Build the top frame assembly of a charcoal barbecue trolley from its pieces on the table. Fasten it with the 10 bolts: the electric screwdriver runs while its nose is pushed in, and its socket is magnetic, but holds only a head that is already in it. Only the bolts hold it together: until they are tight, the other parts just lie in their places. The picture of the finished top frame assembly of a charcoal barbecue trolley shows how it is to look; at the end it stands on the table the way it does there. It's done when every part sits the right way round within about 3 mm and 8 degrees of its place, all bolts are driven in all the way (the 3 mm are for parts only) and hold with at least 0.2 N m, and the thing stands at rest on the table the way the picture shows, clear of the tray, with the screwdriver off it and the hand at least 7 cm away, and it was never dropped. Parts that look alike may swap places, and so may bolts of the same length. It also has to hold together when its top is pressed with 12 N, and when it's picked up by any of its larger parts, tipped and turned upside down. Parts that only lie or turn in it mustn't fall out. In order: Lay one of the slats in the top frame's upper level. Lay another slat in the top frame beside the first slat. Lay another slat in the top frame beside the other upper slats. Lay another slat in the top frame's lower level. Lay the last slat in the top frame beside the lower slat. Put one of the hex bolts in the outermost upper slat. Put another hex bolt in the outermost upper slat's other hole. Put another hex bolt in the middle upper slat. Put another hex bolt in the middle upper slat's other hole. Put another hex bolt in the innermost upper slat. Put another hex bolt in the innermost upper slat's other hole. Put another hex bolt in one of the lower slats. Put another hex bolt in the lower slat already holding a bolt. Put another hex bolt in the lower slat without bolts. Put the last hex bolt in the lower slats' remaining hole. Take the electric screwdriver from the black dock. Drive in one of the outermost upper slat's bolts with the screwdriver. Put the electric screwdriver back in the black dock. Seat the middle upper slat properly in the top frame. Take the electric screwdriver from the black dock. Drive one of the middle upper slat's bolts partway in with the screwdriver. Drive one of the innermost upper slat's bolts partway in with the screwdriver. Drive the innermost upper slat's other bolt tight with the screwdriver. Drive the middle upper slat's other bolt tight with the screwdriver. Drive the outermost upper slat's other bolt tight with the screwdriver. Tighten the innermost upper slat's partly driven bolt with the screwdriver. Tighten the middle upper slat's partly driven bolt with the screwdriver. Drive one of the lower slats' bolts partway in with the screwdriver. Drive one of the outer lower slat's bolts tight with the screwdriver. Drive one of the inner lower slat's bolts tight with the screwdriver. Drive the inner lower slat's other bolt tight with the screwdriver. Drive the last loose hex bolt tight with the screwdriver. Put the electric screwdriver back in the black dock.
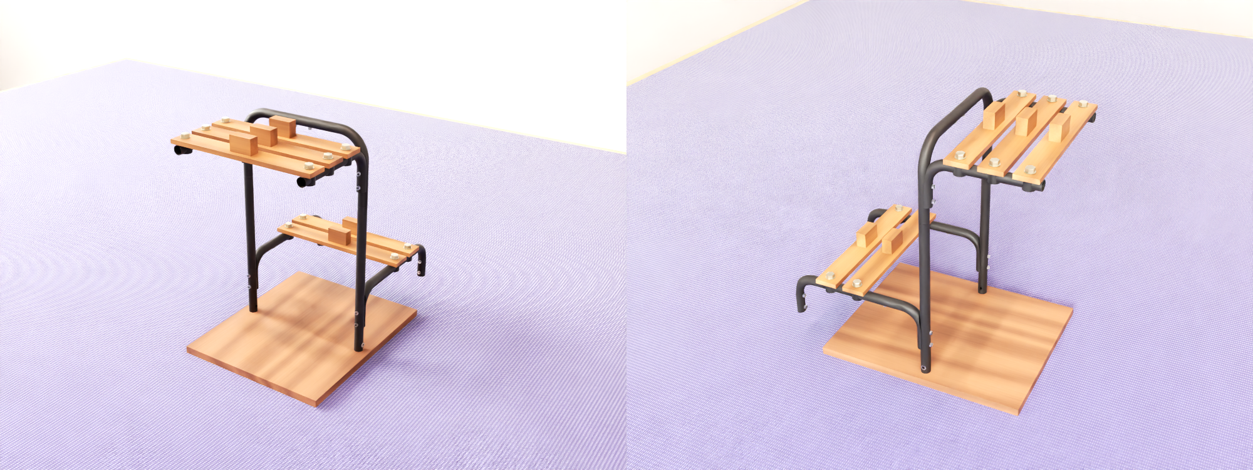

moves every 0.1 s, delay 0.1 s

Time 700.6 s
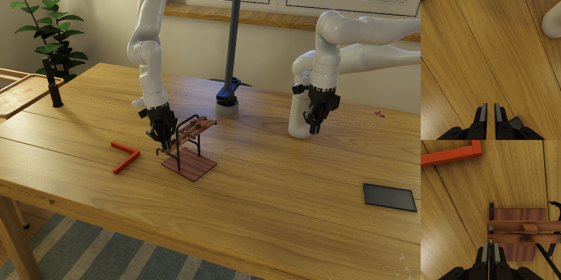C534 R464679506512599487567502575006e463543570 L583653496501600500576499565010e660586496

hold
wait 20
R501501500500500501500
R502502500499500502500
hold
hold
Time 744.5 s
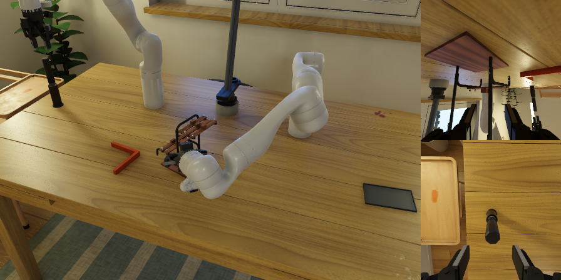C534 R326633623499600504592502461060e397540589 L475677488470542586405498468040e564619461

R502530499501494500500 L496505513
R502531499501495500500 L496506513
R501529499500497500500 L497506511
R500528501 L497505509
R500529500500499501500 L498504507
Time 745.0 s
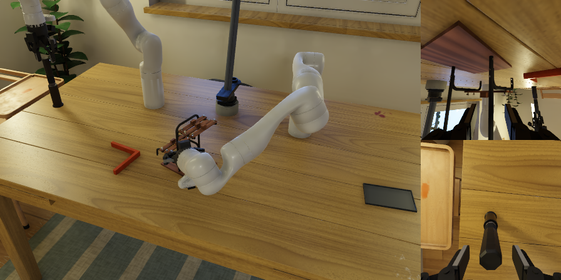C534 R326647623500600504595502469060e393542587 L473679494470542586405498468040e565619461

R500523501 L498502505
R500516500
R500508500 L500500500499500501500
hold
hold
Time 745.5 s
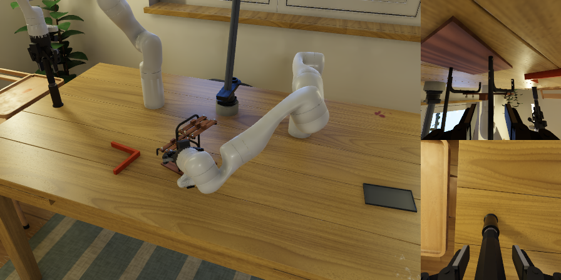C534 R326658623499600504595502469060e389545586 L472680496470542586405497468040e565619461

L500499500500500500460
hold
hold
hold
hold
hold
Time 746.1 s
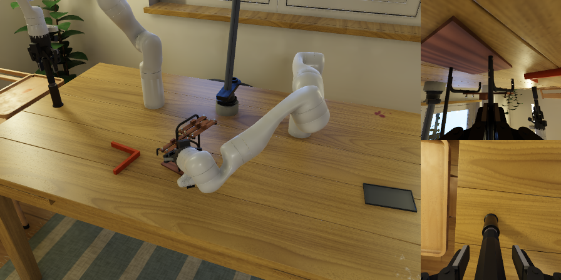C534 R326658623499600504595502469060e389545586 L472680496470542586405497468007e565618461

R500500500500500500460
R500500500500500500460
R500500500500500500460
R500500500500500500460
R500500500500500500465
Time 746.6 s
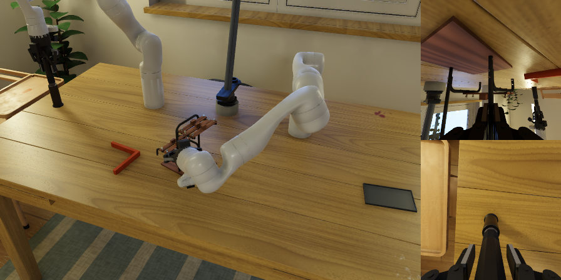C534 R326658623499600504595502469035e389545586 L472680496470542586405497468006e565618461

hold
hold
hold
hold
hold
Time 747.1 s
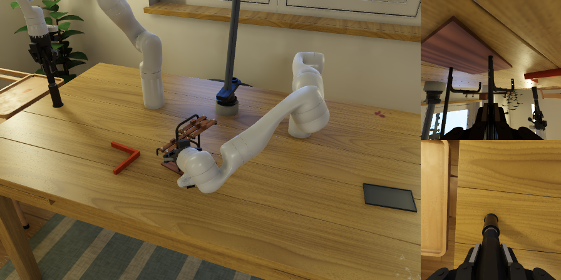C534 R326658623499600504595502469031e389545586 L472680496470542586405497468006e565618461

hold
hold
hold
hold
hold
hold
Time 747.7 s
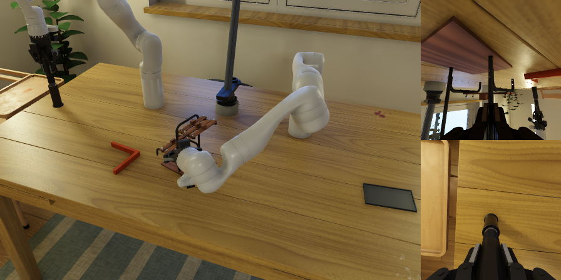C534 R326658623499600504595502469031e389545586 L472680496470542586405497468006e565618461

hold
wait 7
R500498500 L500501500
R500493500 L500503500
R500482500 L501505500
R499470500 L501507501
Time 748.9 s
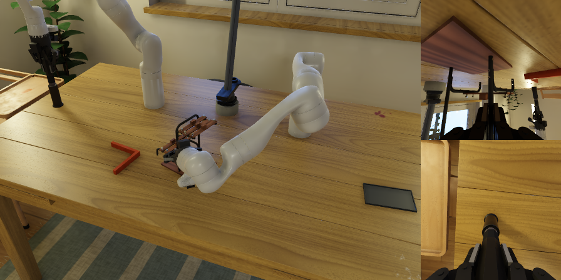C534 R326658623499600504595503469031e389544586 L472680496470542586405497468006e565618461

R500462500e513492503 L501509501
R500458500
R500457500
R500459500
R500467500
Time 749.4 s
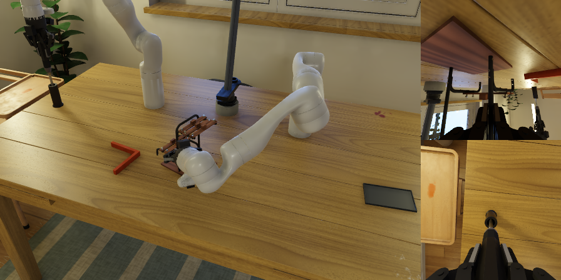C534 R326638622498600504595503469031e397540588 L472680496470542586405497468006e565619461

R500477499
R500487500
hold
hold
hold
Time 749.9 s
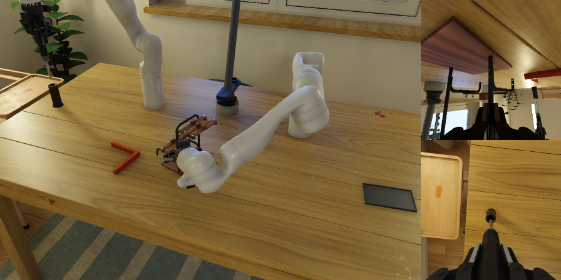C534 R327627622499600504595502469031e400538591 L472680496470542586405497468006e565619461

hold
hold
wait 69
R501499498500499500500
R505498494500497500500
R511497486500493500500
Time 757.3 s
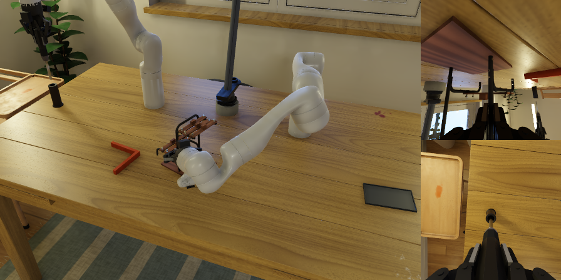C534 R327627622499600504595502470031e400538591 L472680496470542586405497468006e565619461

R519497476500489500500
R526496468500485500500
R530494463500482500500
R533494460500480499500
R534495458500479499500
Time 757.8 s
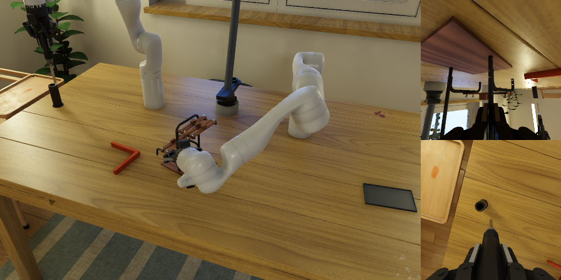C534 R337625609497600504600503492031e415532593 L472680496470542586405497468006e565619461

R534495458500480500500
R534494459500480500500
R534494459500480499500
R534495458500479499500
R534495458500479499500
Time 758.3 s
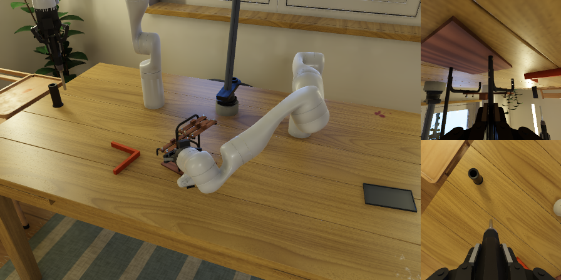C534 R356623586496600503595503530031e432527607 L472680496470542586405497468006e565619461

R534495459500480500500
R534495460499480500500
R535495459499480499500
R535494459500480499500
R535494460500480499500
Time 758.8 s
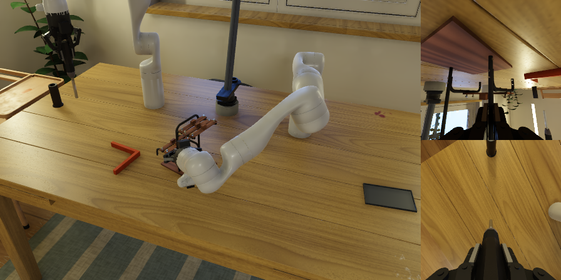C534 R373621566495600502580503560031e436526614 L472680496470542586405497468006e565619461

R536494462500479500500
R538495464500479500500
R541494466500479500500
R543494470499479499500
R545494473499479499500
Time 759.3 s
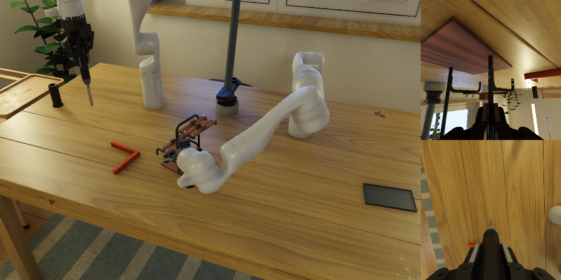C534 R393618545495600501551502586031e438526610 L472680496470542586405497468006e565619461

R546495476500479499500
R548494479500479500500
R550494483500479500500
R551493485499480500500e509501497
R551494487500480499500
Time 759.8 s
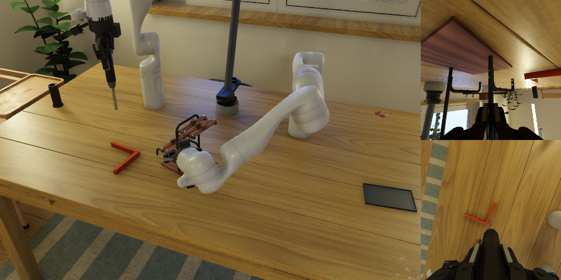C534 R422615531496600498509502600031e440527608 L472680496470542586405497468006e565619461

R551495487500480499500
R552496488500480499500
R552495487500480500500
R552494488500480500500
R552495488500479500500
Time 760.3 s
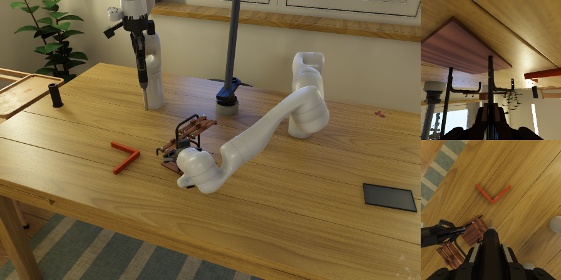C534 R447612525497600497476502597031e446528604 L472680496470542586405497468006e565619461

R551495487500479499500
R551496488500480499500
R552496488500480499500
R552495488500480500500
R552495487500480500500
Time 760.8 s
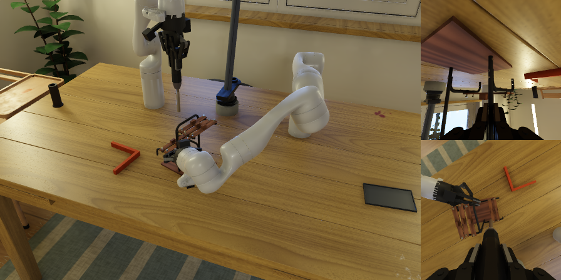C534 R479610518498600496438502578031e455531594 L472680496470542586405497468006e565619461

R550495488499481499500
R545496490500483499500
R535496492500486500500e521512484
R524498494500490500500
R513498496499495499500
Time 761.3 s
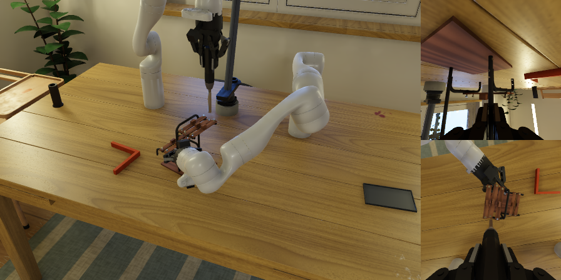C534 R503608513499600496416501554031e467538582 L472680496470542586405497468006e565619461

R505499498
hold
hold
hold
hold
hold
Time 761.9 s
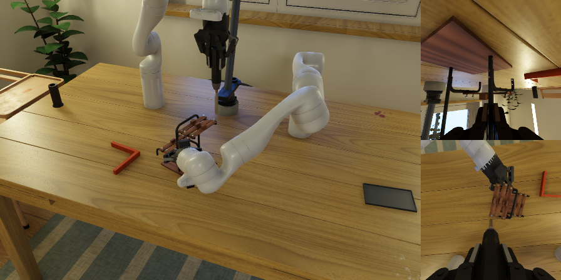C534 R507607512500600495413503550031e469539581 L472680496470542586405497468006e565619461

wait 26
R499501499
R497505497
R496508494
R496509493
R497507495
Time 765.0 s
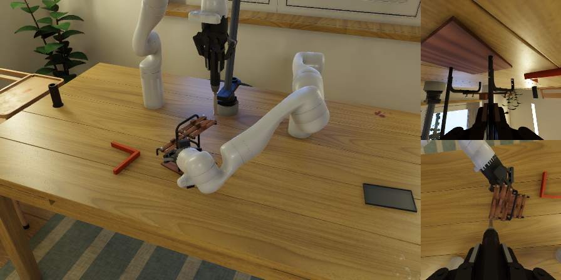C534 R506609511500600495413502550031e469539581 L472680496470542586405497468006e565619461

R498504498
hold
hold
hold
hold
hold
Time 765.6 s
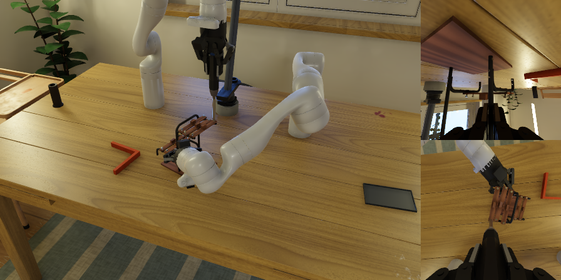C534 R505612510500600495413503550031e469540580 L472680496470542586405497468006e565619461

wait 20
R500500500
R501503500500500501500
R501505500
hold
hold
hold
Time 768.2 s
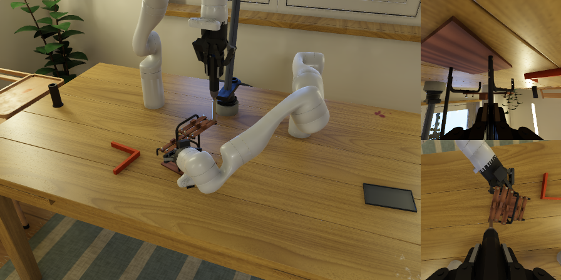C534 R506613510499600495413502550031e469540580 L472680496470542586405497468006e565619461

hold
hold
hold
hold
hold
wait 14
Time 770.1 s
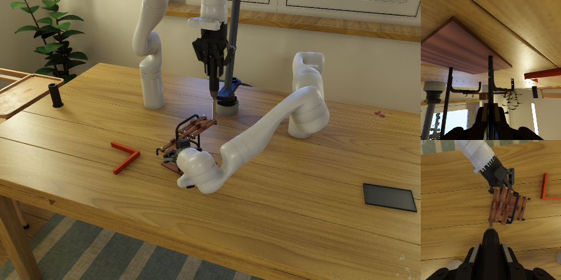C534 R506613509499600495413502550031e469540580 L472680496470542586405497468006e565619461

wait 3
R499502500
R499505501
R499507502499500500500
R500508502
R500508500
hold
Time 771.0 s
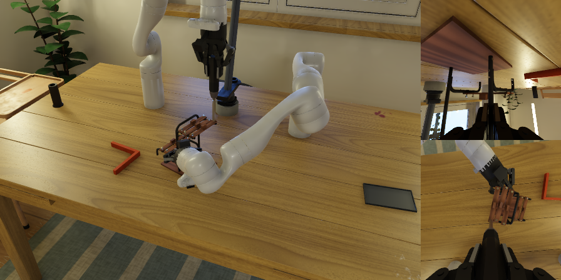C534 R505614510500600494413503550031e468539582 L472680496470542586405497468006e565619461

hold
R500507500
R500506500
R500503500
R500500500
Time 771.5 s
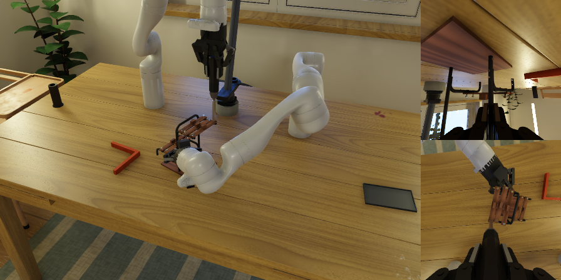C534 R505614510500600494413503550031e468539581 L472680496470542586405497468006e565619461

hold
hold
hold
hold
hold
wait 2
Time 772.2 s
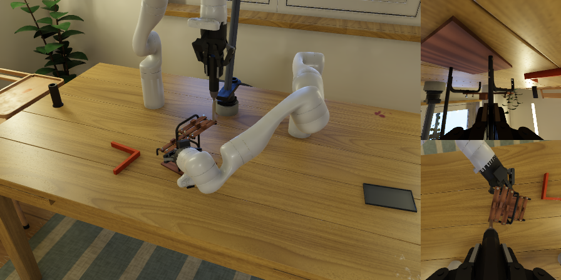C534 R505613510500600494413503550031e468539581 L472680496470542586405497468006e565619461

hold
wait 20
R500504500
R500505500
R500507500
R500508500
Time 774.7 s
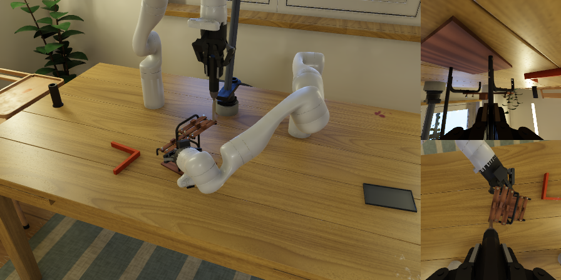C534 R505613510500600494413503550031e468539581 L472680496470542586405497468006e565619461

hold
hold
hold
R500504500
R500501500
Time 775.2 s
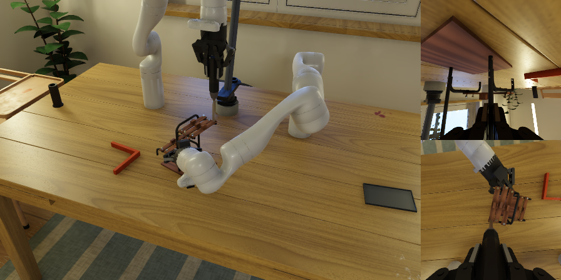C534 R505614510500600494413503550031e468539581 L472680496470542586405497468006e565619461

R500499500
hold
hold
hold
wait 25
R499501500501500500500
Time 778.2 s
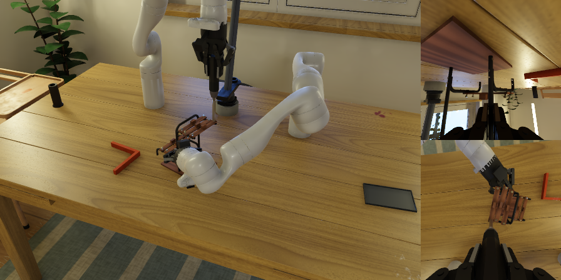C534 R505613510500600494413503550031e469539581 L472680496470542586405497468006e565619461

R499500499
hold
hold
hold
hold
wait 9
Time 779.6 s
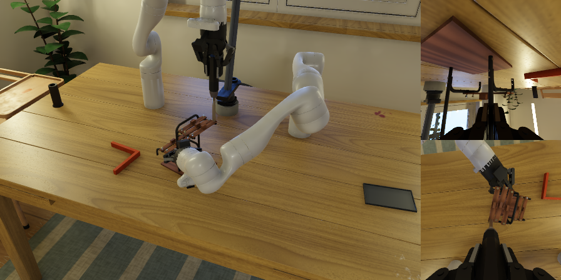C534 R505613510500600495413503550031e468539581 L472680496470542586405497468006e565619461

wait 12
R500501500
R501502500
R501504499501500501500
R501507499
R500508500
hold
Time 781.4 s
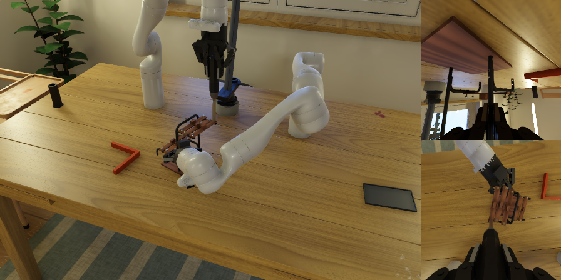C534 R506614509499600495413502550031e469540580 L472680496470542586405497468006e565619461

R500506500
hold
R500505500
R500502500
R500499500
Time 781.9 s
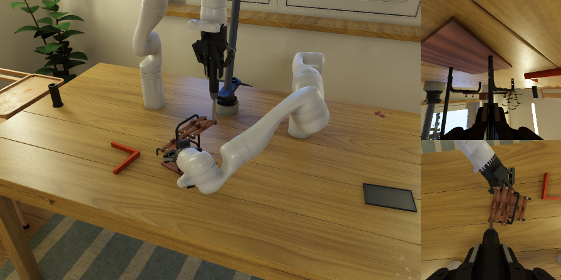C534 R505614509499600495413502550031e469540580 L472680496470542586405497468006e565619461

R500500500
hold
hold
hold
hold
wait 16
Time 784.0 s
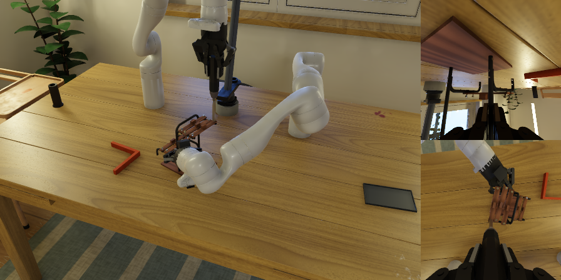C534 R506613509499600495413502550031e469540580 L472680496470542586405497468006e565619461

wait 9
R500504500
R500506500
R500507500
R500507500
hold
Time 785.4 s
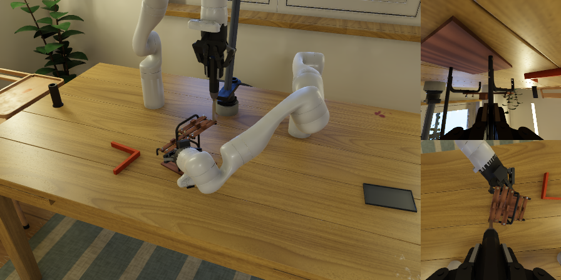C534 R505614509499600495413502550031e469540580 L472680496470542586405497468006e565619461

hold
R500504500
R500502500
R500499500
hold
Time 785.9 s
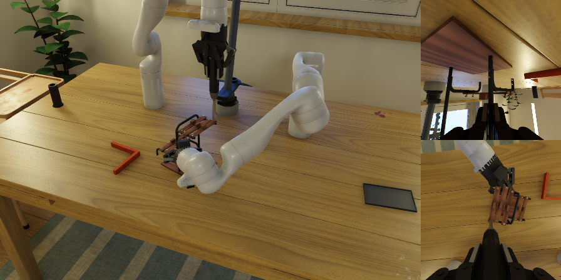C534 R505614509499600495413502550031e469540580 L472680496470542586405497468006e565619461

R500501501
hold
hold
hold
hold
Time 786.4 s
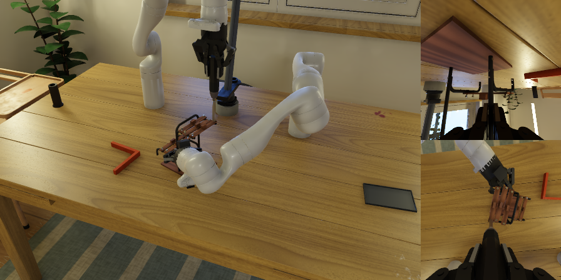C534 R506613510499600495413502550031e469540580 L472680496470542586405497468006e565619461

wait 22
R500502500
R500503500
R500505500
R500507500
R500507500
hold
hold
